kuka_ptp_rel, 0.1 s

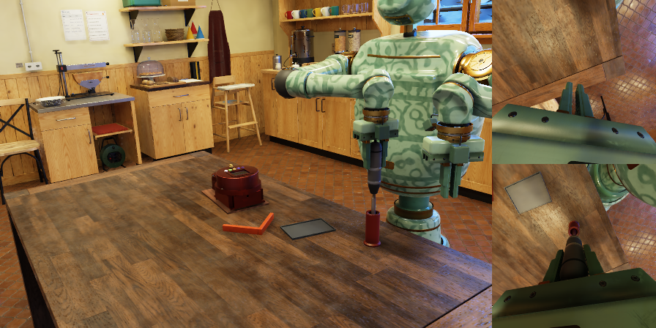R joints 94 -3 -91 105 123 -110 74, 308 87 244, 0 0 -100, -94 35 0, 36. L joints 51 71 -39 123 129 -129 145, 380 353 252, 0 -1 -100, -81 59 0, 8. Torso joints 348. Base. Camera 1243 872 615, -52 -80 -29, -83 56 -6

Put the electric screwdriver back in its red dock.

R: PTP_REL {A1 -1.75, A2 0.03, A3 -0.73, A4 -0.42, A5 -2.02, A6 0.30, A7 -0.54}
R: GRIP(25.6)
L: PTP_REL {A1 -0.09, A2 0.04, A3 0.05, A4 0.04, A5 -0.05, A6 0.07, A7 -0.04}
L: GRIP(9.1)
